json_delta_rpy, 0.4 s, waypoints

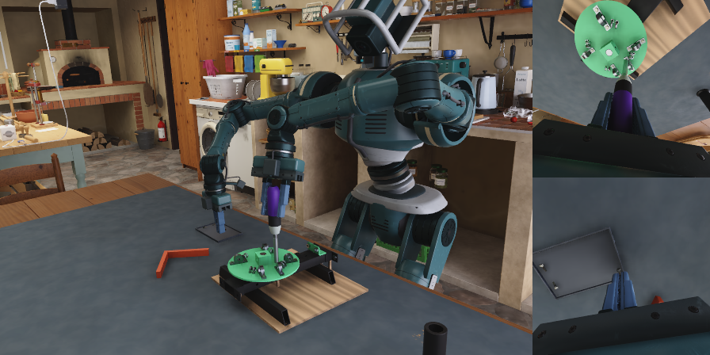R 391 -329 42, -2 6 -100, 10 99 6, 2. L 493 63 230, 32 14 -94, -40 92 0, 29. Base. Camera 1094 800 584, -60 -75 -28, -77 63 -5

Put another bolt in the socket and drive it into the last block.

{"right": {"position": {"x": -5.7, "y": 56.3, "z": 50.0}, "rotation": {"roll": 15.2, "pitch": 11.4, "yaw": -15.8}, "grip": 0.00}, "left": {"position": {"x": 0.0, "y": 0.0, "z": -12.0}, "rotation": {"roll": -0.1, "pitch": 0.1, "yaw": -0.1}, "grip": 0.00}, "base": {"forward": 0.0, "left": 0.2, "turn_left": 0.0}}
